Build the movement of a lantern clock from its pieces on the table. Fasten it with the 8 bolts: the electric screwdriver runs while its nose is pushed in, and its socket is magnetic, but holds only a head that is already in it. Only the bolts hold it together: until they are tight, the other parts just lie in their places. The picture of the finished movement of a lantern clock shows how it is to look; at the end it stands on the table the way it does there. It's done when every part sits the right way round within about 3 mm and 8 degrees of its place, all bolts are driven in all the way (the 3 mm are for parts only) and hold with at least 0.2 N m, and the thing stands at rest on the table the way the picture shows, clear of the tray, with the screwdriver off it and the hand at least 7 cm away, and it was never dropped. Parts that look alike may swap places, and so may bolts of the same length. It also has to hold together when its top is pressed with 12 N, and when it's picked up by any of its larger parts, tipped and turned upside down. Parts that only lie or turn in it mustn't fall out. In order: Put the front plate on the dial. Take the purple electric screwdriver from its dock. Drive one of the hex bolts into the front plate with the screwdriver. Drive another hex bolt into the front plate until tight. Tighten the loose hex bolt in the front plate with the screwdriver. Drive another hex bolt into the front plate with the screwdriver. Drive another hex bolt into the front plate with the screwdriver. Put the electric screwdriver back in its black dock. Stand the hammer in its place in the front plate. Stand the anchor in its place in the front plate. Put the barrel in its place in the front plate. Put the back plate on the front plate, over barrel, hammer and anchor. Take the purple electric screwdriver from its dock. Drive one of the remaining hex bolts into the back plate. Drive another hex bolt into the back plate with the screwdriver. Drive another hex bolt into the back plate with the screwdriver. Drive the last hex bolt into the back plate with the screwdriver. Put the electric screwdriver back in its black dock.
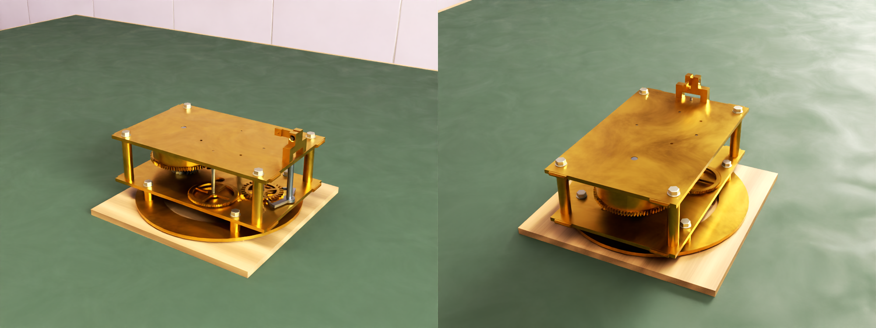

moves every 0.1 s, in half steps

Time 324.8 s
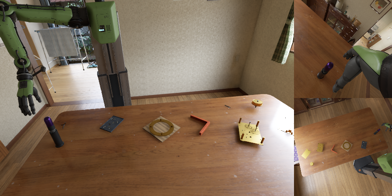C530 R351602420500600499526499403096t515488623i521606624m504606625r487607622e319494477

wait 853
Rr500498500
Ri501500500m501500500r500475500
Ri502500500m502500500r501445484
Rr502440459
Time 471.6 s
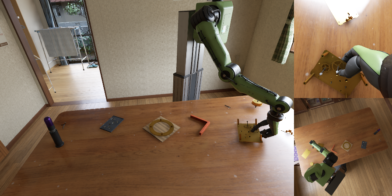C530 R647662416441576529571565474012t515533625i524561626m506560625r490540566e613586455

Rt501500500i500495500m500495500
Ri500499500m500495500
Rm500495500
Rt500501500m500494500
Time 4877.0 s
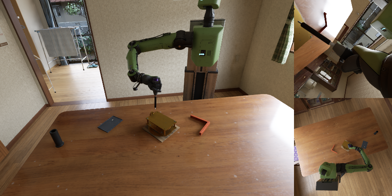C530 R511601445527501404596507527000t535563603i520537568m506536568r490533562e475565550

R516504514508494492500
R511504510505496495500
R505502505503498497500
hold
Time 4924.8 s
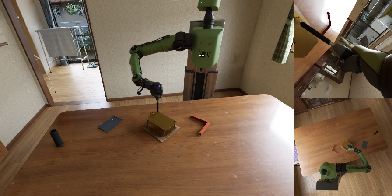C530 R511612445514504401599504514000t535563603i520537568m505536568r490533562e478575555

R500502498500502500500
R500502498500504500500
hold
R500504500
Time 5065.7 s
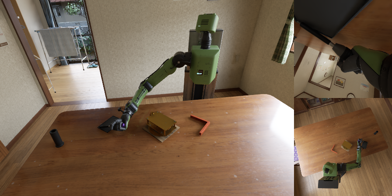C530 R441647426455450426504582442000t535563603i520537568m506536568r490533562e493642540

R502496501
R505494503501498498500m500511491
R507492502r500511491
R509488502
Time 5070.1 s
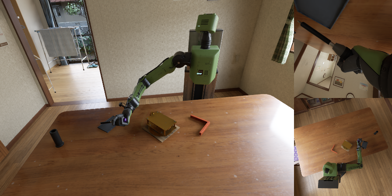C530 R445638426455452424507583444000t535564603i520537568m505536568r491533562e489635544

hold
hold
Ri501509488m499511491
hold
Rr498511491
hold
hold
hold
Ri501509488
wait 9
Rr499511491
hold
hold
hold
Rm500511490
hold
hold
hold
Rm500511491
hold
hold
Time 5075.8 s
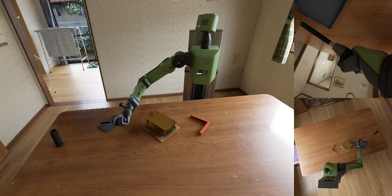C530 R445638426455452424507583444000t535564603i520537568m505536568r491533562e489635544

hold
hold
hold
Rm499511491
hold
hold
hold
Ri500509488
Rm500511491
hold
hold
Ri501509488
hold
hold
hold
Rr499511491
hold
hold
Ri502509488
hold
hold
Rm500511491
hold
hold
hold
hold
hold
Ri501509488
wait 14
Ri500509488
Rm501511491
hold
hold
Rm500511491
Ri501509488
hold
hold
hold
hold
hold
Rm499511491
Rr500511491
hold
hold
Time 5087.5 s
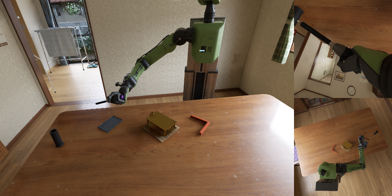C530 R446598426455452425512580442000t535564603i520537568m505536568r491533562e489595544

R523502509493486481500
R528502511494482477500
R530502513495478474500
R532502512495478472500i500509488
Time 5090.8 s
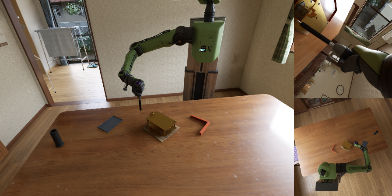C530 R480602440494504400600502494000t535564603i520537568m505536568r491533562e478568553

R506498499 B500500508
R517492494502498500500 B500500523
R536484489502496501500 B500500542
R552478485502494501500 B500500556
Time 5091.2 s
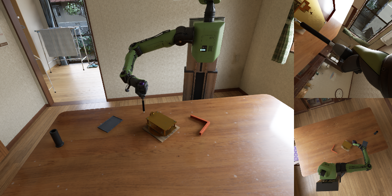C530 R490601432501504400600503501000t535564603i520537568m505536568r491533562e477567545

R553478488502494501500i500509488 B500500565
R542480495502494501500 B500500568
R527486499 B500500567
R509496502 B500500560
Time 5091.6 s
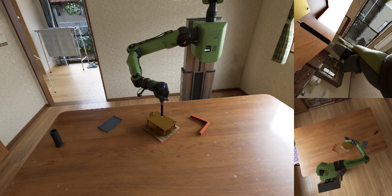C530 R521597412524505403597503524000t535564603i519537568m505536568r491533562e477565520

R492504500i501509488 B500500547
R473510499501504498500 B500500531
R456516497500506498500 B500500514
R448520497500506498500m500511491
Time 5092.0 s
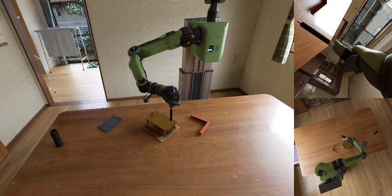C530 R529599404532504405595503532000t535564603i520537568m505536568r491533562e480566508

R452520498500504500500
R468512498500504500500
R485506498
hold
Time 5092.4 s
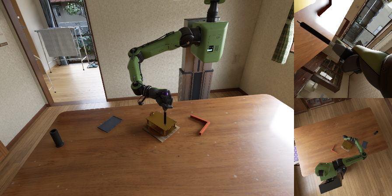C530 R521603403529503404596502529000t535564603i520537568m505536568r491533562e480569509

R500498500i502509488
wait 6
Rr498511491
hold
Ri501509489
hold
hold
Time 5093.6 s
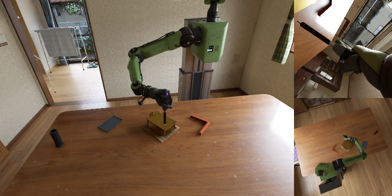C530 R521603404529503404596502529000t535564603i520537568m505536568r490533562e480569509

Rm500511492
hold
hold
hold
hold
Rr499511491
hold
hold
hold
hold
hold
Rm500511491
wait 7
Ri500509489
hold
hold
hold
hold
Ri501509489
hold
hold
hold
hold
hold
Ri502509489
Rr499511491
hold
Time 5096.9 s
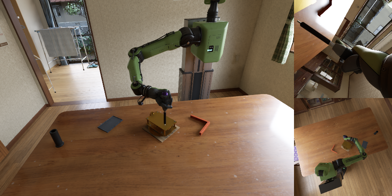C530 R521603404529503404596502529000t535564603i520537568m506536568r491533562e480569509

hold
hold
hold
hold
hold
hold
hold
hold
hold
Ri501509488
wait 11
Ri500509489
hold
hold
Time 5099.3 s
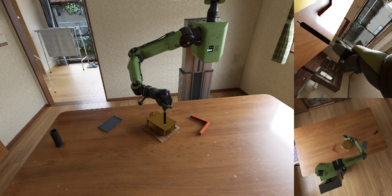C530 R521603403529503404596502529000t535564603i519537568m505536568r491533562e480569509

hold
hold
Rm499511491
Ri501509488
hold
hold
hold
Ri502509489
hold
Rm500511492
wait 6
Rm500511491
hold
hold
Ri501509489
hold
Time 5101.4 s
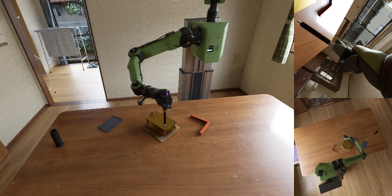C530 R521603404529503404596502529000t535564603i520537568m505536568r491533562e480569509

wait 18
Rm501511491
Ri500509488
hold
hold
hold
Rm500511492
Rr498511492
Ri501509489
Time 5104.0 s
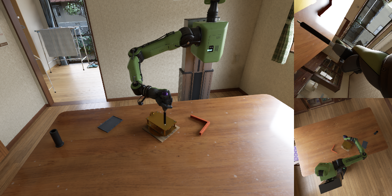C530 R521603404529503404596502529000t535564603i519537568m506536568r491533562e480569509

Rm499511491
hold
hold
hold
hold
Ri502509488r499510491
hold
hold
hold
Rm500511491
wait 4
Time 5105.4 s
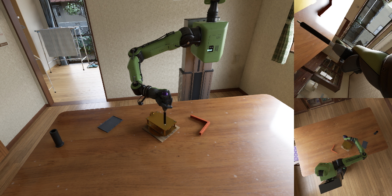C530 R521603404529503404596502529000t535564603i520537568m505536568r490533562e480569509

hold
Rr499511491
hold
hold
hold
Ri501509489
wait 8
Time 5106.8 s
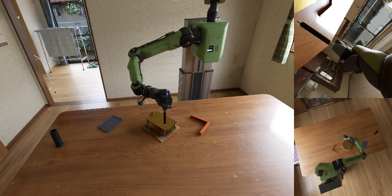C530 R521603404529503404596502529000t535564603i520537568m505536568r491533562e480569509

hold
hold
hold
hold
hold
hold
hold
Rm501511491
hold
hold
hold
hold
Rm500511491
hold
Rm499511491
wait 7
Ri500509488
hold
hold
Rm500511492
hold
Ri501509488
hold
hold
hold
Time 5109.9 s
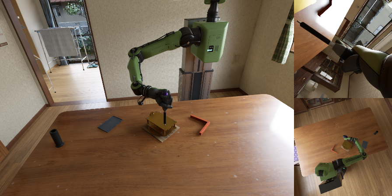C530 R521603404529503404596502529000t535564603i520537568m505536568r491533562e480569509

hold
Ri502509489
Rm500511491
hold
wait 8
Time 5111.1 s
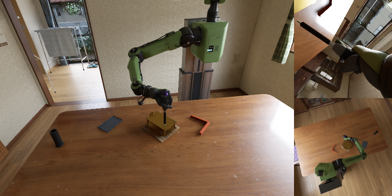C530 R521603404529503404596502529000t535564603i520537568m506536568r491533562e480569509

hold
Ri501509488
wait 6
Rr499510490
R500502500502502501500
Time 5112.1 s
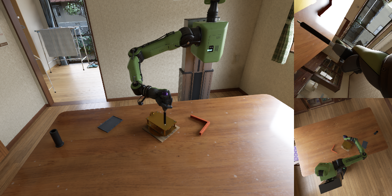C530 R521603403529503404596502529000t535564603i520537568m506536568r491533561e480569509

R500506498502504501500
R498512499500506502500
R498518499501508504500r499511491
R496524499500512502500
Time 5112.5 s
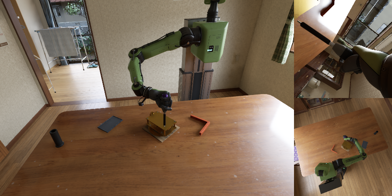C530 R520606403524504403597504524000t535564603i520537568m506536568r491533561e480570510

R498524499502512500500
R498518500502508500500
R500508500502504501500
Ri501509489
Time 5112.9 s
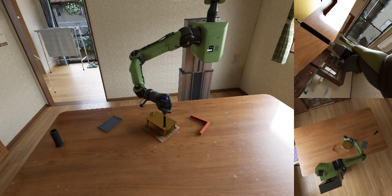C530 R519609403519504402598504519000t535564603i520537568m506536568r491533561e481573512

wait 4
Rr499511492
hold
hold
hold
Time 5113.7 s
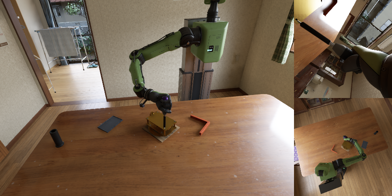C530 R519609403519504402598504519000t535564603i520537568m506536568r491533562e481573512

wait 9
Rr498511491
hold
hold
hold
hold
hold
hold
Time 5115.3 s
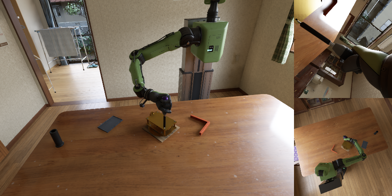C530 R519609403519504402598504519000t535564603i520537568m505536568r490533562e481573512

hold
hold
hold
Rr499511491
hold
Rm500512492
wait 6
Rm499511491
hold
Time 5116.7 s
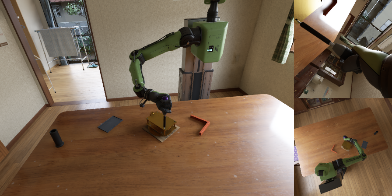C530 R519609403519504402598504519000t535564603i520537568m505536568r491533562e481573512

hold
hold
hold
Rm500511491
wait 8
Rm500511491
hold
hold
hold
hold
hold
hold
hold
Rr499511491
hold
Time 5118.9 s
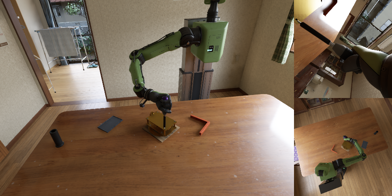C530 R519609403519504402598504519000t535564603i520537568m506536568r491533562e481573512

Rm501511492
hold
hold
hold
Rm500511491
hold
hold
Rm499511491
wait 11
R502500501
R502502501
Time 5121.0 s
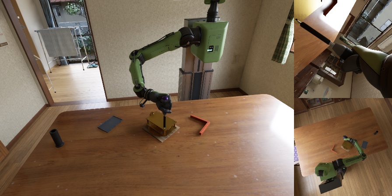C530 R519609403519504402598504519000t535564603i520537568m505536568r491533562e481573512

hold
R500500502
hold
hold
hold
hold
Rm500511491
hold
hold
hold
hold
hold
hold
hold
hold
hold
hold
hold
hold
hold
hold
hold
hold
hold
Rr498510491
hold
hold
hold
hold
hold
hold
hold
hold
hold
Rr499511491
hold
hold
hold
hold
hold
hold
Rm500511492
hold
hold
Rr499511491
hold
hold
Rm500511491
hold
hold
hold
hold
hold
hold
hold
hold
hold
hold
hold
hold
hold
hold
hold
Ri501509488
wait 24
Rm499511491
hold
hold
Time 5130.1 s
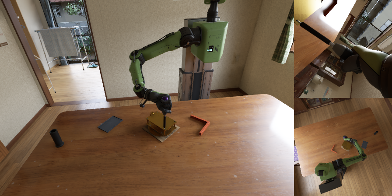C530 R519610403519504402598504519000t535564603i520537568m505536568r491533562e481573512

hold
Rm500511491
hold
hold
hold
hold
hold
hold
hold
hold
hold
hold
hold
Rm500511491
hold
hold
hold
hold
hold
Ri502509489
hold
hold
hold
Ri501509489
hold
hold
hold
hold
hold
hold
hold
hold
Rm501511492
hold
hold
hold
Rm500511491
hold
Rm499511491
hold
hold
hold
Ri501509488
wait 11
Ri500509489
hold
hold
hold
hold
Ri501509488
hold
hold
hold
hold
Ri502509489
hold
hold
hold
hold
hold
Rr498510491
hold
hold
hold
hold
Ri501509488
hold
hold
Rr499511491
hold
hold
hold
hold
hold
hold
R502502500
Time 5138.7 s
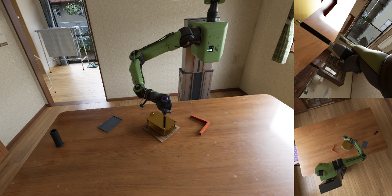C530 R519610403519504402598504519000t535564603i520537568m505536568r490533562e481573512

R502506500
R500508500m501511491
R500508500r499511491
R502506500
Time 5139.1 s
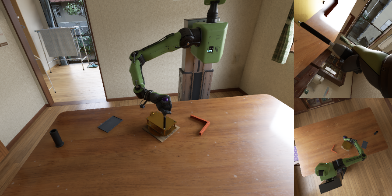C530 R519611403519504402598504519000t535564603i520537568m506536568r491533562e481575512

Ri501509489m500511491
hold
hold
hold
R500500500
Rm499511491
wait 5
R502498500500500500500
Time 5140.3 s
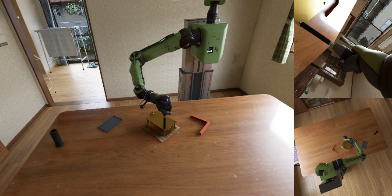C530 R519612403519504402598504519000t535564603i520537568m505536568r491533562e481575512

hold
hold
hold
hold
hold
hold
hold
hold
hold
hold
Rm500511492
hold
hold
hold
hold
hold
hold
Rm500511491
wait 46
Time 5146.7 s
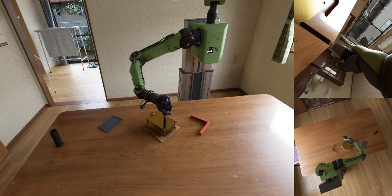C530 R519612403519504402598504519000t535564603i520537568m506536568r491533562e481576512

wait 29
R500500500
R500500502
R500502502500500498500
R500502500500502498500
R500502498
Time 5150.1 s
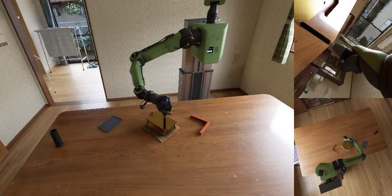C530 R519612404518504402598503518000t535564603i520537568m505536568r491533562e482576512

R500504498500502500500
R500504498500502500500
R500504498500502500500r499510491
R500504498
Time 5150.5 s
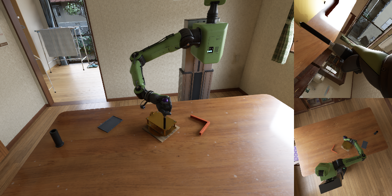C530 R519612403517504402598503517000t535564603i520537568m505536568r491533562e482576512

hold
R500506498498502499500
hold
hold
R500504500498502500500
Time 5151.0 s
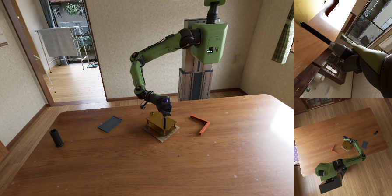C530 R519612403516504401599503517000t535564603i520537568m505536568r491533562e482577512

hold
hold
R498504500498502499500
hold
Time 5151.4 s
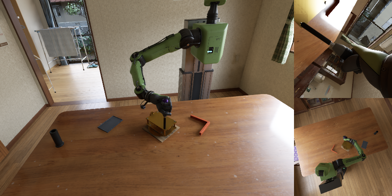C530 R519613403516505401599504516000t535564603i520537568m505536568r491533562e482577512

R498506500
hold
hold
R500504500498502499500
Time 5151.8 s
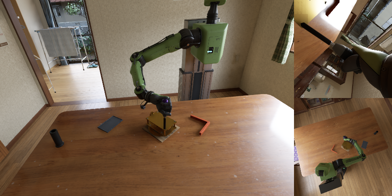C530 R519613403516505401599504516000t535564603i520537568m505536568r491533562e482577512

hold
R498504500
hold
hold
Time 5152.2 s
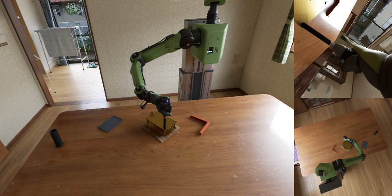C530 R519613403515505401599503516000t535564603i520537568m505536568r491533562e482577512

R500504500
R500506500
R500506500498502499500
hold
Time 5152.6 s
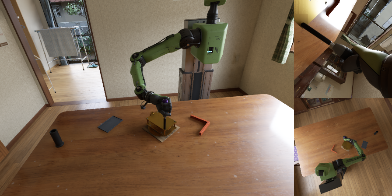C530 R519614403515505401599503515000t535564603i520537568m505536568r491533562e482578513

R500504500498502499500
hold
hold
R500504500
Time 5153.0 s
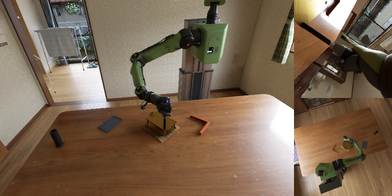C530 R519614403515505401599503515000t535564603i520537568m505536568r491533562e482578513

hold
R500506500
R500506500498504500500r499510490
hold
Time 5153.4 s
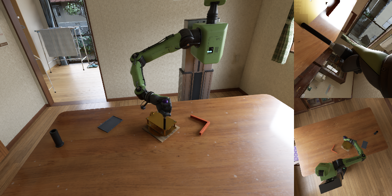C530 R519614403514505401599504515000t535564603i520537568m505536568r491533562e482578513

hold
hold
R500508498
hold
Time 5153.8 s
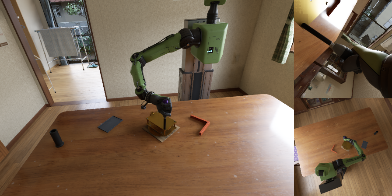C530 R519614403514505401599504514000t535564603i520537568m505536568r491533562e482578513

R498506500498502499500m500511490
R498506500
hold
R498508500498502499500i502509488
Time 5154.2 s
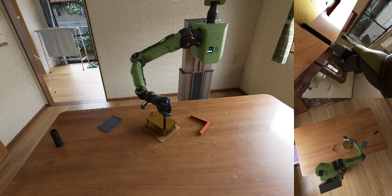C530 R519614403513505401599504514000t535564603i520537568m505536568r491533562e482578513

Rm500511491
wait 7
Ri501509489
hold
hold
hold
hold
hold
hold
Rm500511492
hold
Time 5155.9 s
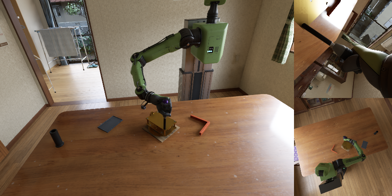C530 R519614403513505401599504513000t535564603i520537568m505536568r491533562e482578513

hold
hold
R500506500
R500504500
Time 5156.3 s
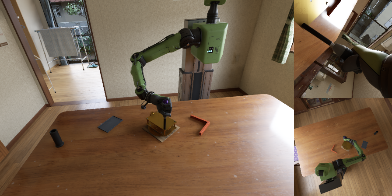C530 R519614403513505401599504513000t535564603i520537568m505536568r491533562e482578513

R500502500498500499500
R500498500498496499500
R500494502497494497500
R500492502497494497500
